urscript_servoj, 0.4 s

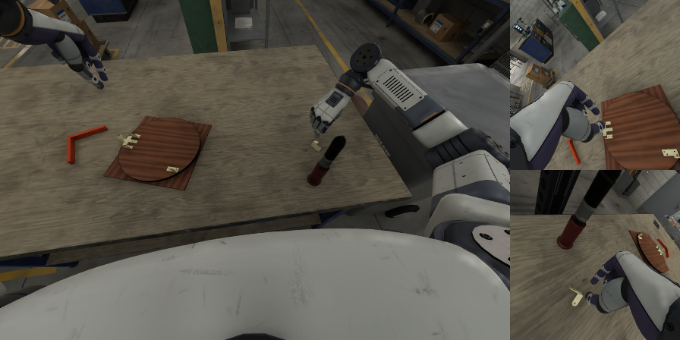R joints 57 52 -50 85 106 -102 -90, 494 -290 77, 0 0 -100, -52 86 0, 7, tips 15 31 124, 15 63 126, 6 44 74, -10 40 66, -21 40 59. L joints 108 66 -85 111 79 -81 46, 540 300 291, -1 0 -100, -100 0 1, 5, tips 15 -33 124, 16 -61 125, 7 -44 74, -10 -40 66, -21 -39 60. Torso joints 597. Base. Camera 116 -8 531, 49 -6 -87, -13 -99 0
servoj([0.9864, 0.9031, -0.8733, 1.4755, 1.8541, -1.7818, -1.5694]) # right
rq_move(236) # right
set_thumb([0.015, 0.031, 0.124]) # right
set_index([0.015, 0.063, 0.126]) # right
set_middle([0.006, 0.044, 0.074]) # right
set_ring([-0.010, 0.040, 0.066]) # right
set_little([-0.021, 0.040, 0.059]) # right
servoj([1.8927, 1.1521, -1.4893, 1.9398, 1.3711, -1.4186, 0.7987]) # left
rq_move(242) # left
set_thumb([0.015, -0.033, 0.124]) # left
set_index([0.016, -0.061, 0.125]) # left
set_middle([0.007, -0.044, 0.074]) # left
set_ring([-0.010, -0.040, 0.066]) # left
set_little([-0.021, -0.039, 0.060]) # left
set_torso([0.597])
set_base([0.000, 0.000, 0.0000])

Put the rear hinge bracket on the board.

servoj([0.9561, 0.8968, -0.8799, 1.4652, 1.8337, -1.7558, -1.5954]) # right
set_thumb([0.015, 0.032, 0.124]) # right
set_index([0.015, 0.062, 0.125]) # right
rq_move(243) # left
set_thumb([0.015, -0.032, 0.124]) # left
set_index([0.015, -0.061, 0.125]) # left
set_ring([-0.010, -0.040, 0.065]) # left
